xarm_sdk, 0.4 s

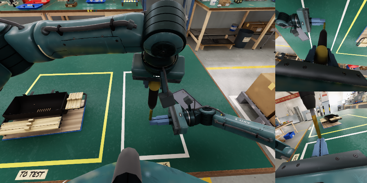R 392 -79 78, 1 99 -12, 100 -1 0, 2. L 400 -71 268, 43 -8 -90, 18 98 0, 35. Base. Camera 111 -5 532, 70 -4 -71, -6 -100 0
right.set_servo_cartesian([392.5, -78.8, 78.4, -178.6, -83.3, 88.2])
right.set_gripper_position(14)
left.set_servo_cartesian([400.1, -70.8, 267.6, 179.9, 26.0, 169.6])
left.set_gripper_position(269)
base.move(0.0, 0.0, 0.0)

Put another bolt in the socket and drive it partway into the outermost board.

right.set_servo_cartesian([392.3, -81.3, 80.6, -179.0, -78.3, 88.5])
right.set_gripper_position(1)
left.set_servo_cartesian([400.2, -70.9, 267.1, 180.3, 26.1, 169.8])
left.set_gripper_position(1)
base.move(0.0, 0.2, 0.0)
